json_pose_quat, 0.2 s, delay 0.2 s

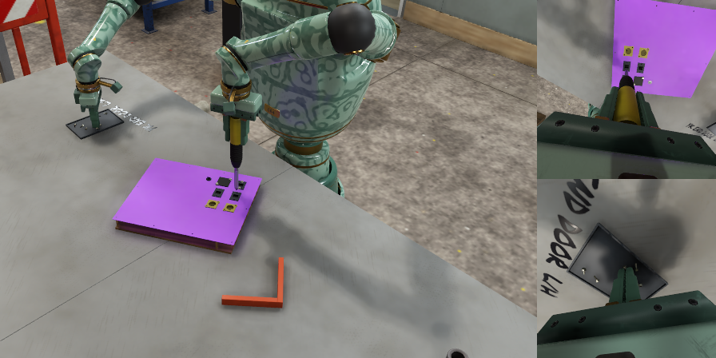R 466 -447 15, 0 0 -100, 62 79 0, 2. L 388 107 210, -1 0 -100, 41 -91 -1, 30. Base. Camera 1139 922 972, -57 -53 -63, -71 71 4
{"right": {"position": [0.466, -0.447, 0.015], "rotation": [0.000, -0.328, -0.945, 0.001], "gripper": 0.002}, "left": {"position": [0.388, 0.107, 0.210], "rotation": [0.002, -0.978, -0.207, 0.005], "gripper": 0.030}, "base": [0.000, 0.000, 0.000]}

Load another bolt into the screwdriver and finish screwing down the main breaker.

{"right": {"position": [0.466, -0.447, 0.014], "rotation": [0.000, -0.328, -0.945, 0.000], "gripper": 0.000}, "left": {"position": [0.387, 0.106, 0.209], "gripper": 0.020}}
